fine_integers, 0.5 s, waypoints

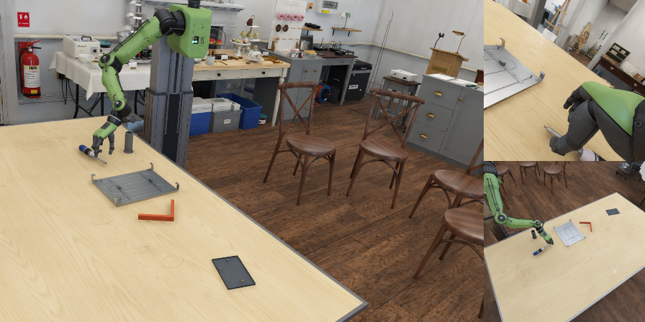R 320 -570 821, 10 -7 -99, 30 -95 10, 46, tips 18 11 124, 18 89 126, 5 57 110, -10 40 66. Base. Camera 2029 -1267 1657, -68 61 -40, 61 78 15
32043,-56990,82112,30142,4639,1346,4643,1790,1138,12362,1805,8901,12625,515,5660,11048,-981,3995,6579,0,0,0

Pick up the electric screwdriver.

32046,-56990,82120,30148,4640,1345,9600,1491,-1216,12291,2324,10549,12453,590,10600,12513,-983,4007,6524,-6,0,1
